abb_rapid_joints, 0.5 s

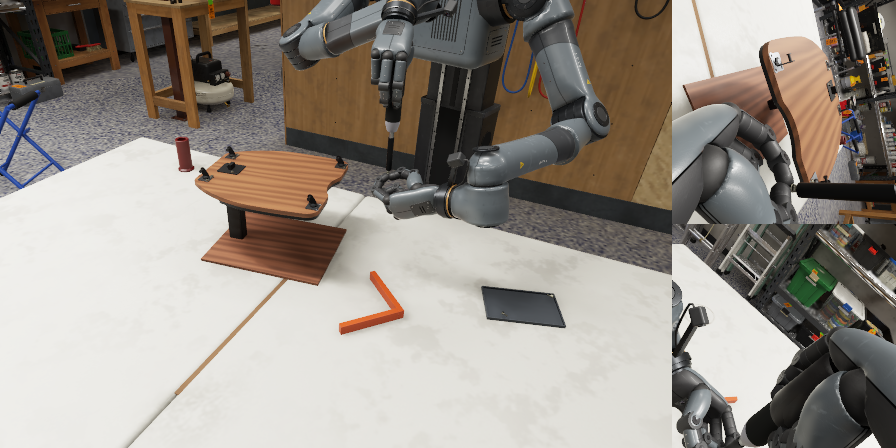R joints 59 13 -57 113 24 -97 63, 480 158 1137, 9 6 -99, 92 39 11, 19, tips 11 28 123, 25 65 123, 6 63 124, -14 43 57. L joints 9 40 -9 91 114 -79 36, 480 158 978, -50 -86 7, -71 46 54, 0, tips 17 -40 107, 24 -51 108, 6 -44 66, -13 -42 59. Torso joints 740. Base. Camera 1197 638 1406, -64 -55 -54, -66 75 2
T_ROB_R: MoveAbsJ [59.0,13.2,-56.8,113.5,24.0,-97.0,63.5], vmax, fine, tool0;
T_ROB_R: g_MoveTo 19.2;
T_ROB_R: Set_thumb [10.5,28.1,122.7];
T_ROB_R: Set_index [25.2,65.0,123.5];
T_ROB_R: Set_middle [5.6,62.7,123.8];
T_ROB_R: Set_ring [-13.5,42.8,56.6];
T_ROB_L: MoveAbsJ [9.5,40.0,-9.4,90.9,114.3,-79.2,36.4], vmax, fine, tool0;
T_ROB_L: g_MoveTo 0.0;
T_ROB_L: Set_thumb [17.3,-39.9,107.0];
T_ROB_L: Set_index [24.3,-51.2,108.5];
T_ROB_L: Set_middle [5.6,-43.9,66.4];
T_ROB_L: Set_ring [-13.4,-41.7,59.1];
Set_torso [740.0];
Set_base [0.0,0.0,0.0];

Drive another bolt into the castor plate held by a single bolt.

T_ROB_R: MoveAbsJ [58.9,13.2,-56.9,113.2,23.9,-96.7,63.4], vmax, fine, tool0;
T_ROB_R: g_MoveTo 4.4;
T_ROB_R: Set_thumb [18.9,63.2,108.5];
T_ROB_R: Set_index [24.1,51.5,118.5];
T_ROB_R: Set_middle [5.6,45.9,114.9];
T_ROB_R: Set_ring [-13.4,42.8,56.5];
T_ROB_L: MoveAbsJ [9.4,40.0,-9.4,91.0,114.3,-79.1,36.4], vmax, fine, tool0;
T_ROB_L: Set_thumb [18.2,-41.6,106.6];
T_ROB_L: Set_index [24.4,-48.0,106.4];
T_ROB_L: Set_middle [5.6,-43.9,66.3];
T_ROB_L: Set_ring [-13.3,-41.8,59.1];
